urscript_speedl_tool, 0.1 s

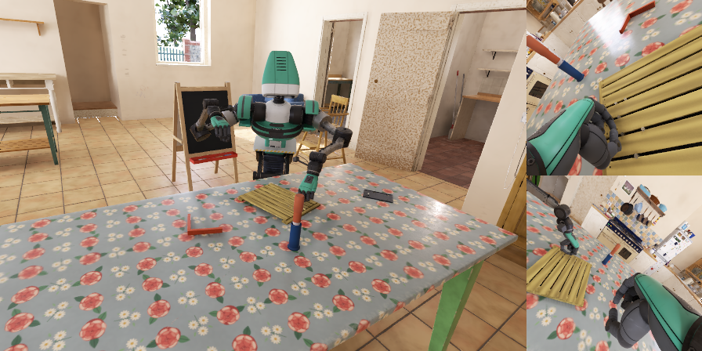R -158 415 1391, 13 97 -21, 50 -25 -83, 1, tips 18 35 106, 18 59 108, 6 44 74, -10 40 66, -21 39 59. L 226 637 1242, 4 100 9, 47 -10 88, 0, tips 18 -41 105, 19 -54 107, 6 -46 62, -10 -43 56, -22 -42 51. Base. Camera 1424, 2 38 92, 100 -6 0

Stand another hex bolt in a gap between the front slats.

speedl(in_tool([0.000, 0.000, 0.000, 0.00, 0.00, 0.00]), a=5) # right
rq_move(251) # right
set_thumb([0.000, 0.000, 0.000]) # right
set_index([0.000, 0.000, 0.000]) # right
set_middle([0.000, 0.000, 0.000]) # right
set_ring([0.000, 0.000, 0.000]) # right
set_little([0.000, 0.000, 0.000]) # right
speedl(in_tool([0.065, -0.040, -0.015, 0.23, -0.16, 0.45]), a=5) # left
rq_move(255) # left
set_thumb([0.000, 0.000, 0.000]) # left
set_index([0.000, 0.000, 0.000]) # left
set_middle([0.000, 0.000, 0.000]) # left
set_ring([0.000, 0.000, 0.000]) # left
set_little([0.000, 0.000, 0.000]) # left
set_base([0.000, 0.000, 0.00])
